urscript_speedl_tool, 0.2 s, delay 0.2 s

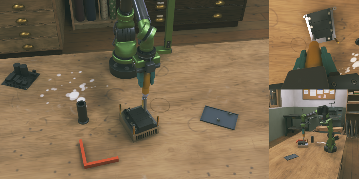R 45 848 1010, 1 100 0, -92 1 -38, 34. Camera 1070, 0 66 75, 100 0 0

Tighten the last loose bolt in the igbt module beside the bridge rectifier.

speedl(in_tool([0.000, 0.000, 0.004, 0.00, 0.00, 0.00]), a=5)
rq_move(255)
